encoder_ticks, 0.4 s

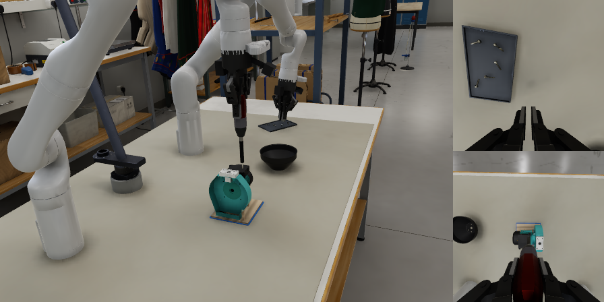R joints 6 39 -68 73 36 90 -68, 428 -12 313, 0 1 -100, 3 -100 -1, 30. L joints -18 45 49 102 -37 63 19, 341 624 85, -9 -17 -98, 90 -44 0, 8. Camera 821 -890 605, -41 82 -39, 90 42 -6
2122,2493,1272,2876,2455,3072,1280,30,1847,2558,2609,3213,1624,2764,2266,8

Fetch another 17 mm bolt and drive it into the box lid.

2122,2492,1272,2874,2454,3073,1280,0,1805,2572,2654,3257,1526,2656,2162,9
